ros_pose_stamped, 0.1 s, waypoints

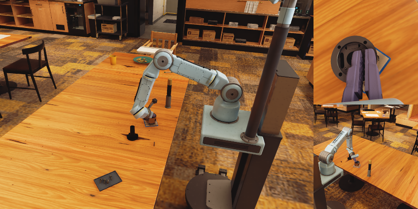R 495 -25 73, -29 -77 -57, -94 35 0, 4. Base. Camera 223 1225 881, 17 -85 -49, -97 -22 4
pose: {position: {x: 0.4945, y: -0.0255, z: 0.0730}, orientation: {x: 0.505, y: -0.729, z: 0.263, w: 0.380}}
gripper: {position: 0.0040}
base: {forward: 0.0000, left: 0.0000, turn_left: 0.000}

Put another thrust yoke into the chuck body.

pose: {position: {x: 0.4945, y: -0.0255, z: 0.0735}, orientation: {x: 0.499, y: -0.733, z: 0.260, w: 0.383}}
gripper: {position: 0.0000}
base: {forward: 0.0000, left: 0.0006, turn_left: 0.000}
